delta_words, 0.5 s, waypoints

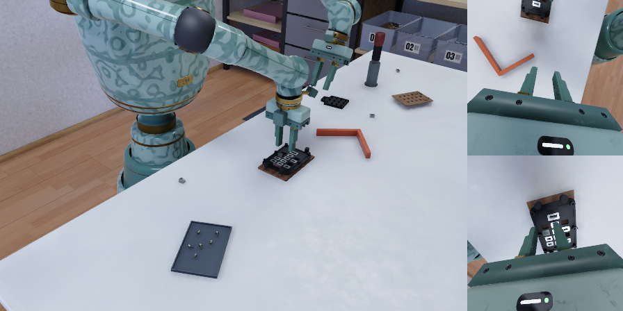R 143 641 1020, 1 100 0, 77 0 -64, 32. L 258 546 1204, -29 90 -32, -75 0 67, 32. Base. Camera 1446, 0 55 83, 100 0 0

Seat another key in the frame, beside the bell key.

R left 2 up 2 near 4 cw 22 close 1 L right 0 B500500500
